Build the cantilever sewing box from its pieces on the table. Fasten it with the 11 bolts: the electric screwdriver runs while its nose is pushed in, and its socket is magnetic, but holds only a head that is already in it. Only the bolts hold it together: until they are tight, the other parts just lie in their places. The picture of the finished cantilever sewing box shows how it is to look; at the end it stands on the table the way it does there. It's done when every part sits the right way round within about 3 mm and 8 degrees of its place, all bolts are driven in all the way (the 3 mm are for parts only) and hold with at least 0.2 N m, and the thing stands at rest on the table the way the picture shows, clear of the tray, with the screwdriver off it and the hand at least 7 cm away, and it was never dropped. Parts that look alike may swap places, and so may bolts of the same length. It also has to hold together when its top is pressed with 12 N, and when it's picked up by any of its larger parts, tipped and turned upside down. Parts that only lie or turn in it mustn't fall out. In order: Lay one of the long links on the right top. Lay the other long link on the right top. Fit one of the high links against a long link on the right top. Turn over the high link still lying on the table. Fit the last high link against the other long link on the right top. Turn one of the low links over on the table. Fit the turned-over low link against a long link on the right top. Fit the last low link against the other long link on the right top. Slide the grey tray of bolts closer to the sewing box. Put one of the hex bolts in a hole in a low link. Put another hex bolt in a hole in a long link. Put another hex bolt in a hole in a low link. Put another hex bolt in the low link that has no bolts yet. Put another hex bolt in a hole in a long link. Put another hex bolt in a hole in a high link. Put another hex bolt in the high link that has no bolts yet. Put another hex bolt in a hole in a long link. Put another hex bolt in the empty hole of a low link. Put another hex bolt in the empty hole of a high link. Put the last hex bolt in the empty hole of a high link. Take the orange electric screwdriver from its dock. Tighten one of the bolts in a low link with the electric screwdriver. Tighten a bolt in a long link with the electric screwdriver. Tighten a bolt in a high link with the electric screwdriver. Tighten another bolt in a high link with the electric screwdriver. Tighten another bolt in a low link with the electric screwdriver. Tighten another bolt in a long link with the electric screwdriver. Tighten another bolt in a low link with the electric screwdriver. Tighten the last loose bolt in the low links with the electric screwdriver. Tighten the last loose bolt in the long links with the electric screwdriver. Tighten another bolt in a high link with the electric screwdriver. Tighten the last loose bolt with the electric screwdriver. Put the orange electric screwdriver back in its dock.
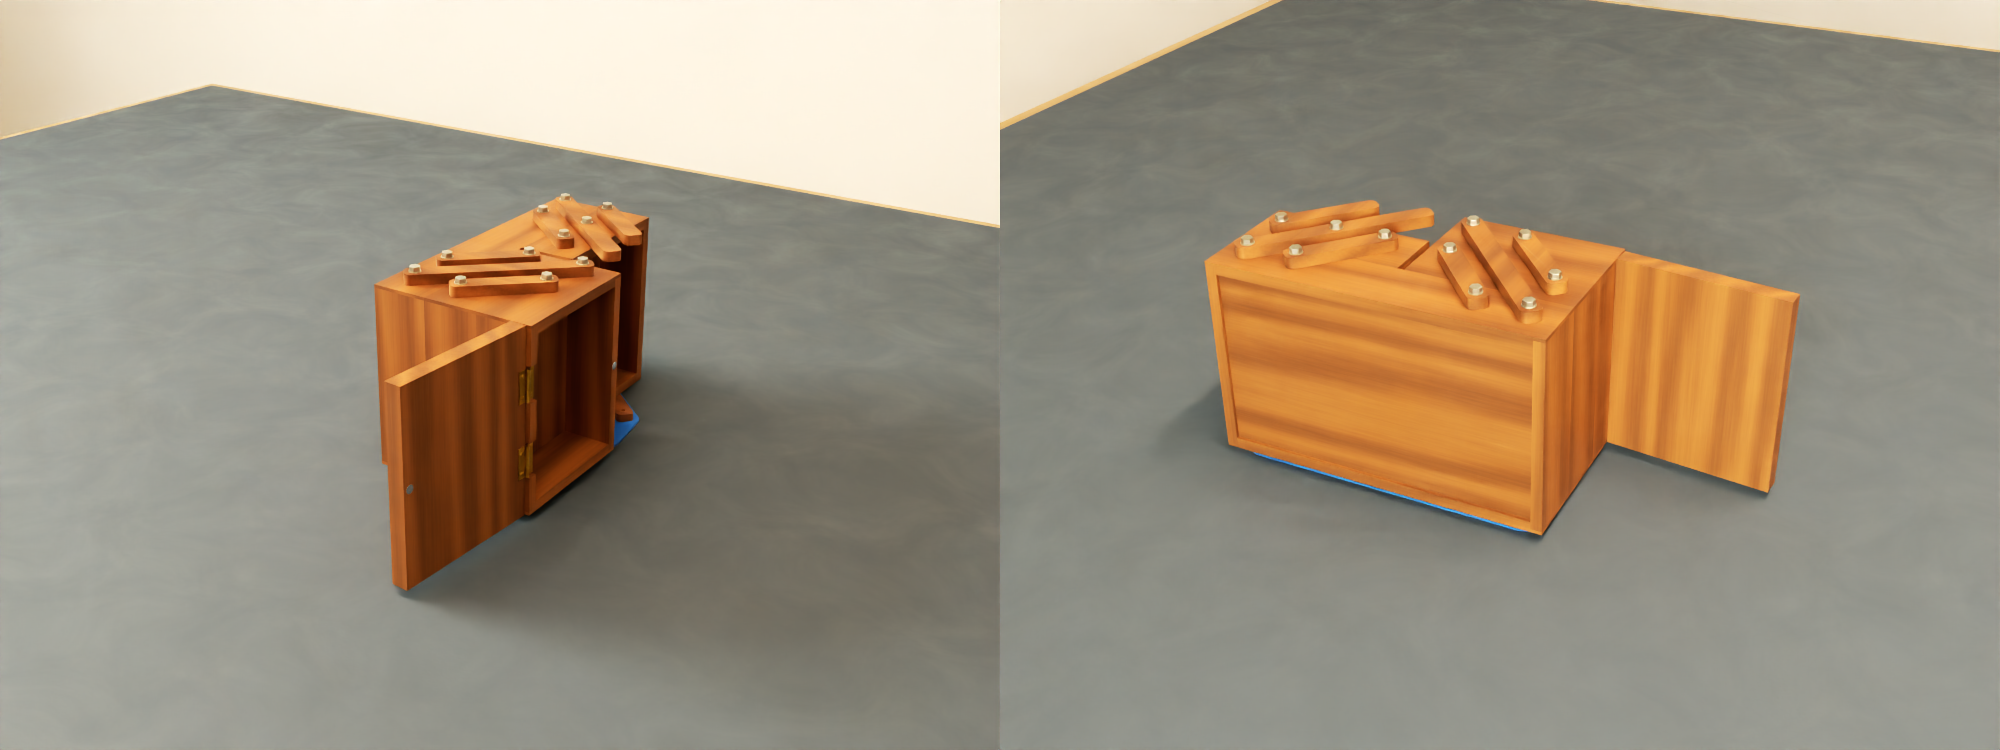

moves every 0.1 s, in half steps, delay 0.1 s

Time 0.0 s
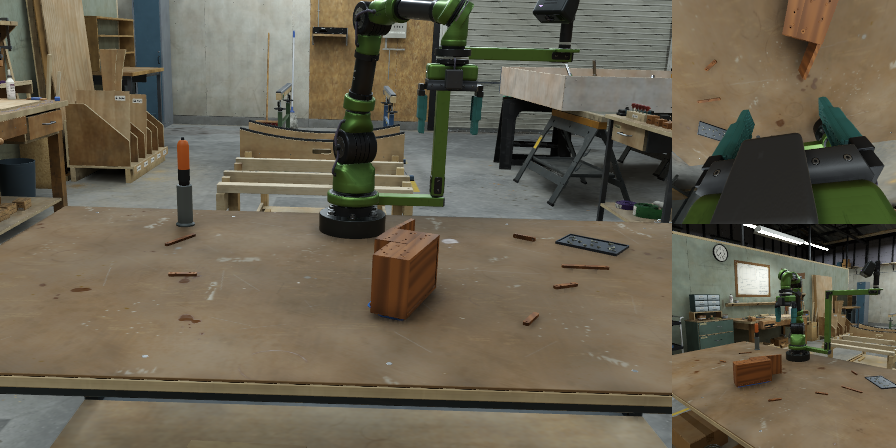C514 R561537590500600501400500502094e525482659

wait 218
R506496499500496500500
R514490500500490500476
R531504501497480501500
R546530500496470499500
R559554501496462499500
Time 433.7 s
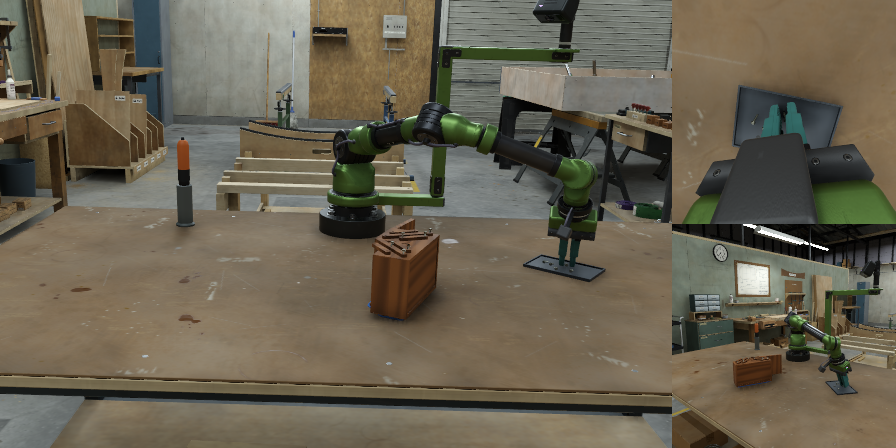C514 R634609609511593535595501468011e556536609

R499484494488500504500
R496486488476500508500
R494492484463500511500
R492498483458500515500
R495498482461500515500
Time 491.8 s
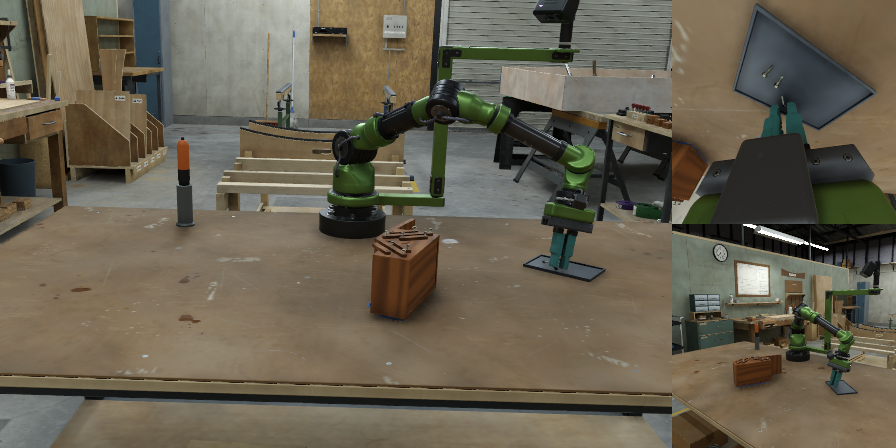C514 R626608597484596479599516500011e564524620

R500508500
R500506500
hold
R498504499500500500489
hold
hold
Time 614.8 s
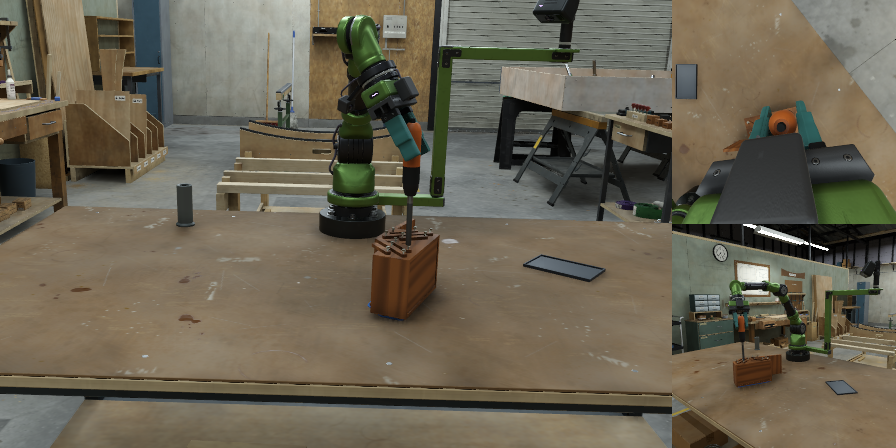C514 R540540535547585475452501412035e518495627

R503500499
R503500502
hold
R501500503
R499500502
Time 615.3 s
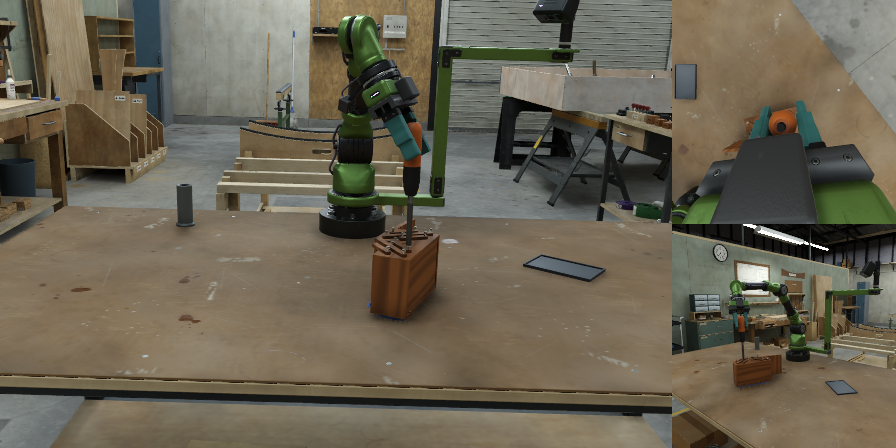C514 R540540535547585475452500412035e518495627

R497500501
hold
R497500498
R499500497
R501502498
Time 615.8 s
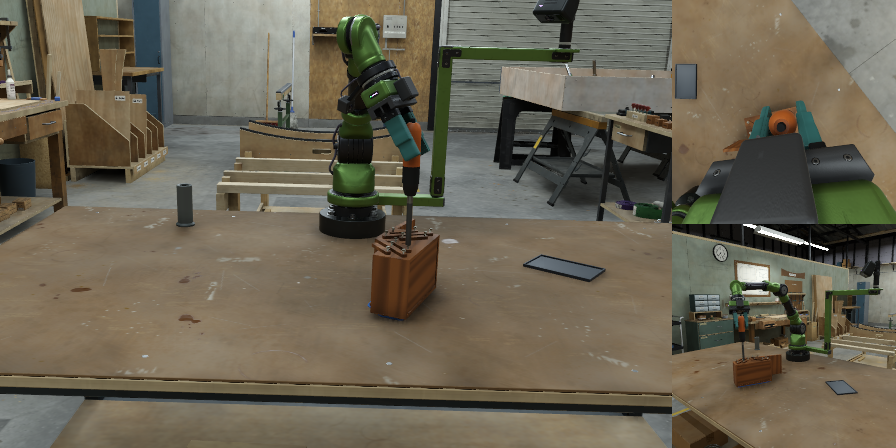C514 R539540536547585475452500412035e518495627

R503504499
R502502501
R499504502
R499506502
R499508502
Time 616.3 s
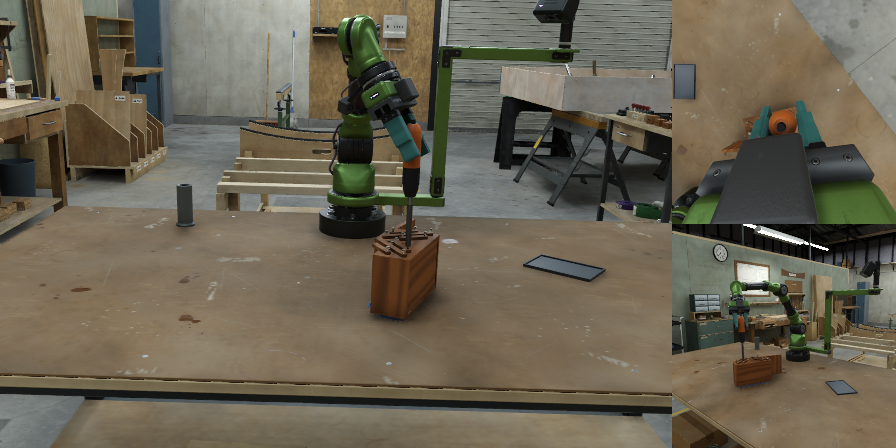C514 R540540535547585474452499412035e518494628

R500510500
R500510500
R500510500
R500512500
hold
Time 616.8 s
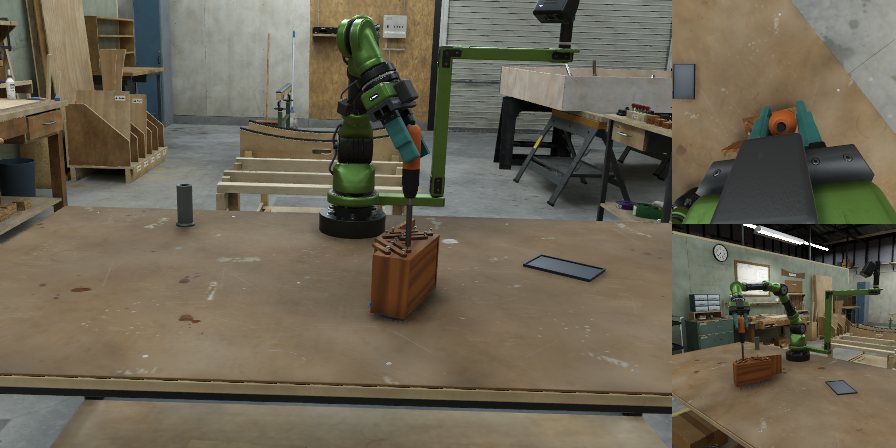C514 R539541536547584474452499412035e518494628

hold
R500510500
hold
hold
hold
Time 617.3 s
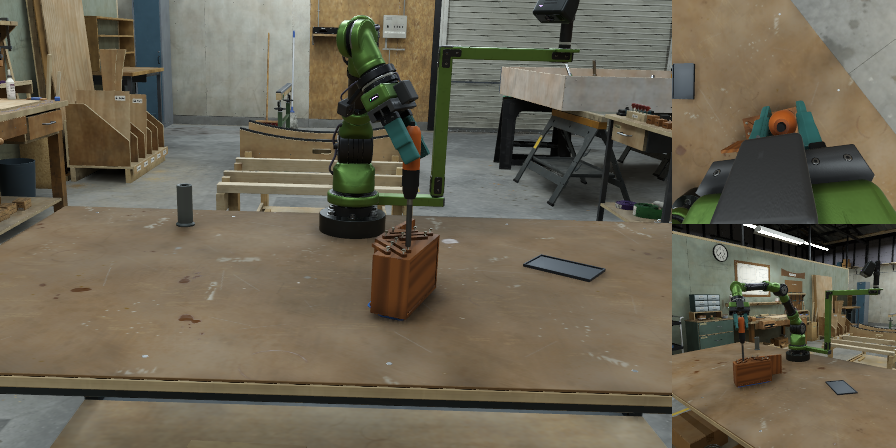C514 R539541536547584474452499412035e518494628

hold
hold
hold
hold
hold
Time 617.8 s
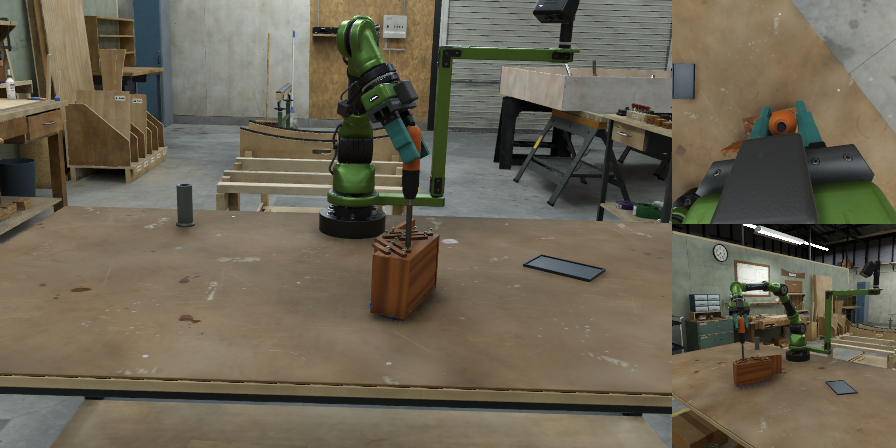C514 R539541536547584474452499412035e518494628

hold
hold
hold
hold
hold
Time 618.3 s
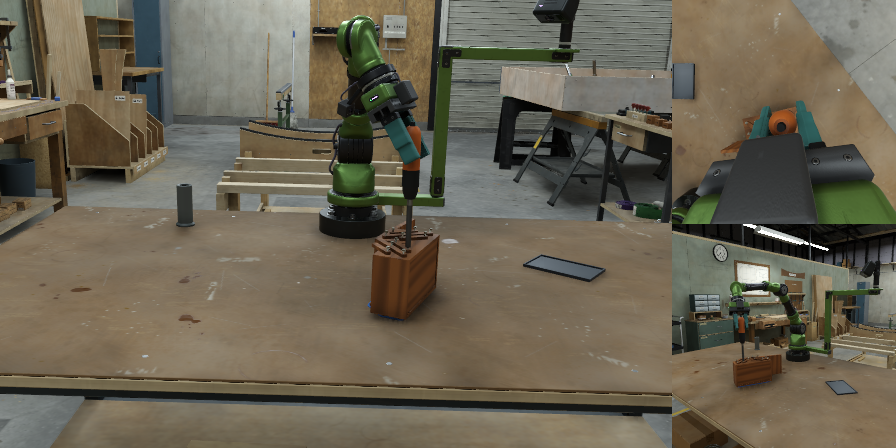C514 R539541536547584474452499412035e518494628

hold
hold
hold
R500510500
R500512500
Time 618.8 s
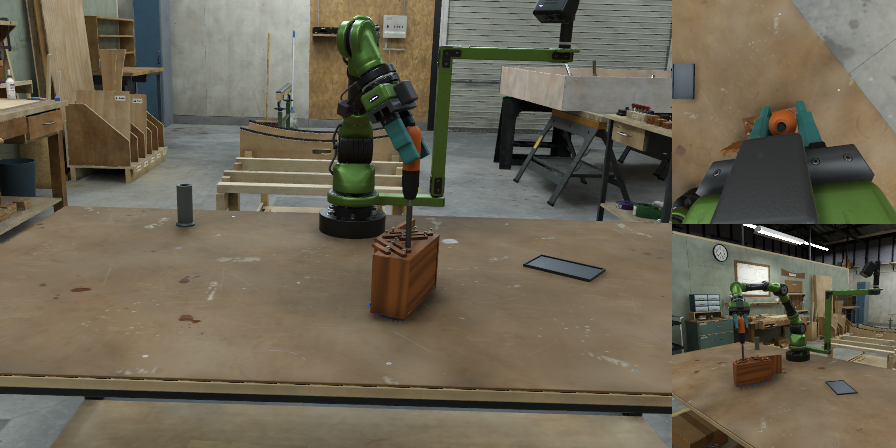C514 R539541536547584474452499412035e518494628

hold
R500512500
hold
R498512499
hold
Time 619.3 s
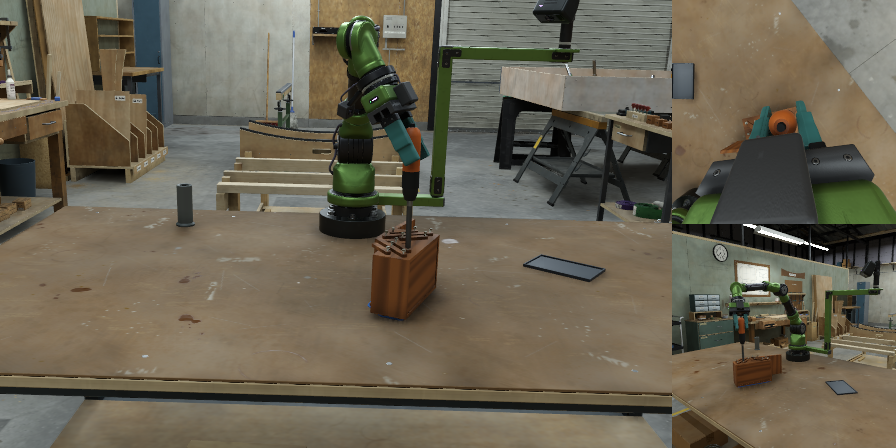C514 R539542536547584474452499412035e518494628

R500512500
R500514500
hold
R500514500
hold
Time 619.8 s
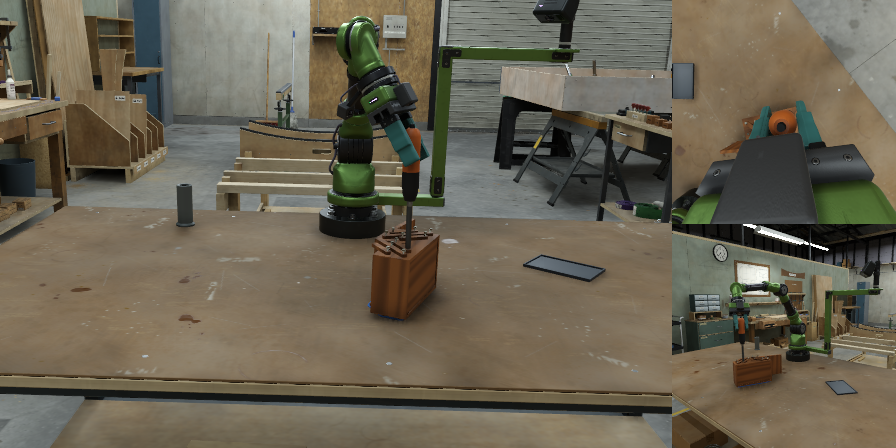C514 R539542536547584474452499412035e518494628

hold
hold
hold
hold
hold
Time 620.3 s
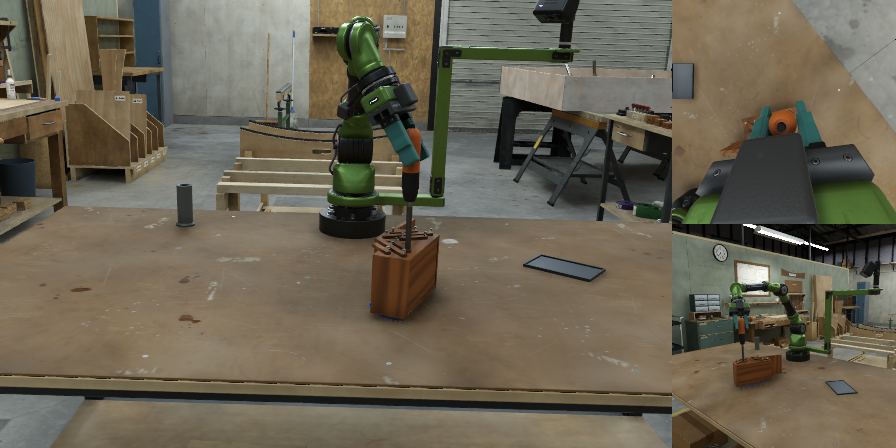C514 R539542536547584474452499412035e518494628

hold
hold
hold
hold
hold
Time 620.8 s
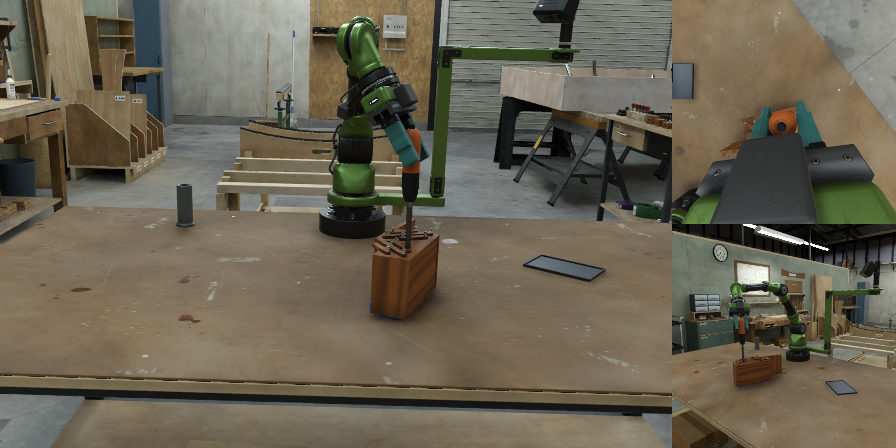C514 R539543536547584474452499412035e518494628

hold
hold
hold
hold
hold
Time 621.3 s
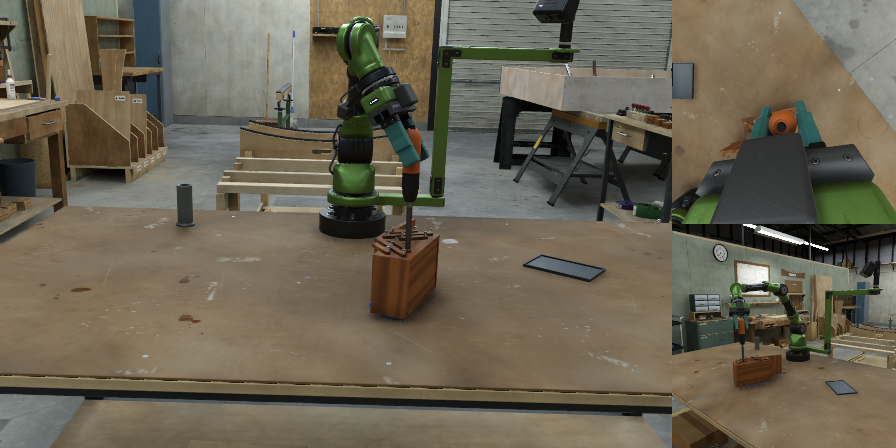C514 R540543536547584474452499412035e518494628

hold
hold
hold
hold
hold
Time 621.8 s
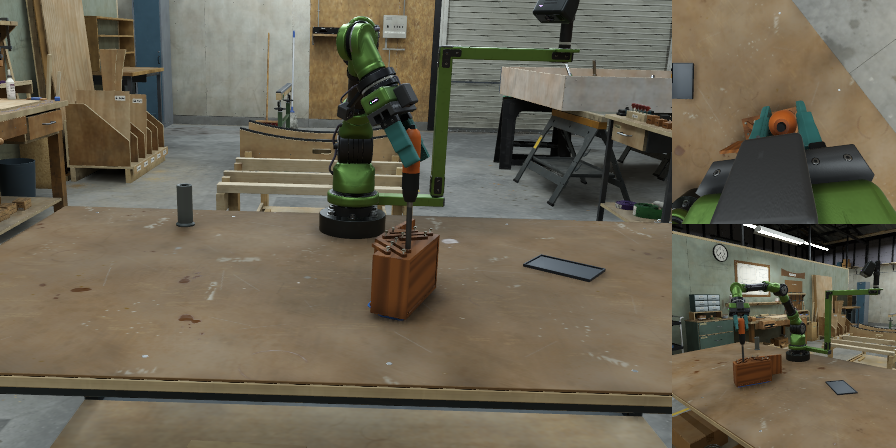C514 R540543536547584474452499412035e518494628

hold
hold
hold
hold
hold
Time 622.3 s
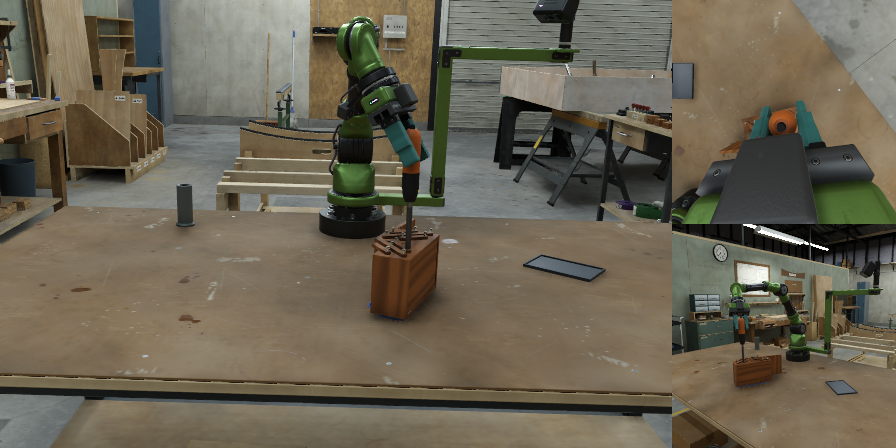C514 R540543536547584474452499412035e518494628

hold
hold
hold
hold
hold
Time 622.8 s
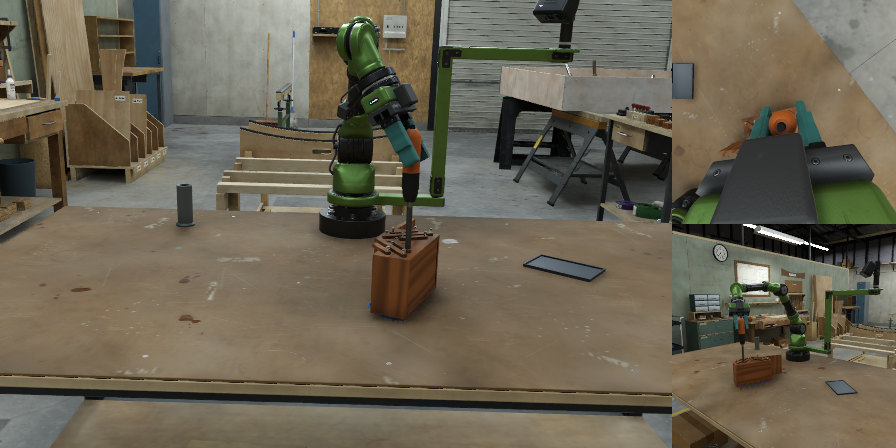C514 R540543536547584474452499412035e518494628

hold
hold
hold
hold
hold
